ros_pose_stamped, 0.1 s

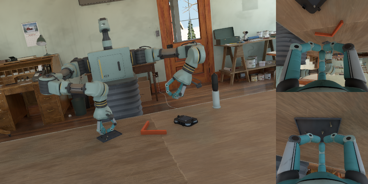R 474 -89 784, -7 -5 -100, 0 -100 5, 11, tips 0 -13 133, 12 7 132, -12 6 133. L 503 280 918, -14 -57 -81, 94 18 -30, 7, tips 0 12 133, 10 -5 132, -10 -6 133. Base. Camera 1581 8 1247, -97 9 -24, 13 98 -15
right_pose: {position: {x: 0.4738, y: -0.0890, z: 0.7842}, orientation: {x: 0.999, y: -0.002, z: -0.036, w: 0.023}}
right_gripper: {position: 0.0107}
right_thumb: {thumb_x: 0.0000, thumb_y: -0.0133, thumb_z: 0.1326}
right_index: {index_x: 0.0118, index_y: 0.0066, index_z: 0.1323}
right_middle: {middle_x: -0.0116, middle_y: 0.0063, middle_z: 0.1327}
left_pose: {position: {x: 0.5028, y: 0.2805, z: 0.9184}, orientation: {x: 0.571, y: 0.760, z: -0.286, w: 0.120}}
left_gripper: {position: 0.0072}
left_thumb: {thumb_x: 0.0000, thumb_y: 0.0117, thumb_z: 0.1325}
left_index: {index_x: 0.0098, index_y: -0.0054, index_z: 0.1322}
left_middle: {middle_x: -0.0103, middle_y: -0.0057, middle_z: 0.1326}
base: {forward: 0.0000, left: 0.0000, turn_left: 0.000}

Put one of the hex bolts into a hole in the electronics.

right_pose: {position: {x: 0.4740, y: -0.0889, z: 0.7826}, orientation: {x: 0.999, y: -0.004, z: -0.033, w: 0.021}}
right_gripper: {position: 0.0113}
right_thumb: {thumb_x: 0.0000, thumb_y: -0.0139, thumb_z: 0.1326}
right_index: {index_x: 0.0117, index_y: 0.0067, index_z: 0.1323}
right_middle: {middle_x: -0.0116, middle_y: 0.0064, middle_z: 0.1324}
left_pose: {position: {x: 0.5028, y: 0.2803, z: 0.9184}, orientation: {x: 0.571, y: 0.760, z: -0.286, w: 0.120}}
left_gripper: {position: 0.0077}
left_thumb: {thumb_x: 0.0000, thumb_y: 0.0121, thumb_z: 0.1325}
left_index: {index_x: 0.0100, index_y: -0.0056, index_z: 0.1324}
left_middle: {middle_x: -0.0106, middle_y: -0.0061, middle_z: 0.1326}
base: {forward: 0.0001, left: 0.0000, turn_left: 0.000}
